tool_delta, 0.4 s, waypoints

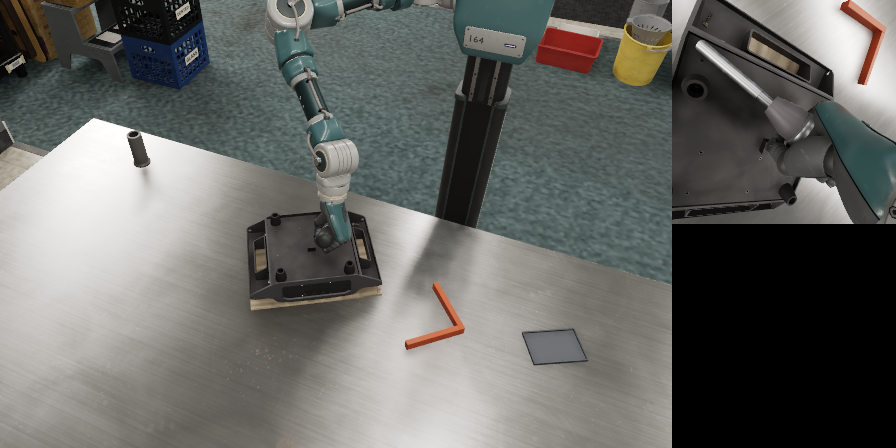R -46 908 830, -66 74 -14, 74 61 -29, 0, tips 36 63 102, 20 34 73, 5 33 72, -9 28 69, -21 28 67. Base. Camera 1010, 0 71 70, 100 -1 0

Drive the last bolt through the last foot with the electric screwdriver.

R503481494536507505500t498502499i501509482m500510484r499512482l499513480 B500500500
